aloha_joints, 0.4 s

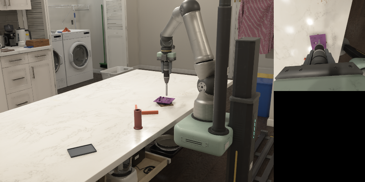R joints 17 17 -21 105 7 59 41, 426 -265 210, 0 0 -100, -99 -14 0, 37. Torso joints 443. Base. Camera -463 1301 604, 56 -78 -28, -82 -58 -3
[0.288, 0.300, -0.373, 1.835, 0.126, 1.032, 0.722, 0.34, 0.443, 0.000, 0.000, 0.000]

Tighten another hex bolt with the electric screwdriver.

[0.287, 0.312, -0.370, 1.854, 0.132, 1.001, 0.721, 0.25, 0.444, 0.000, 0.000, 0.000]
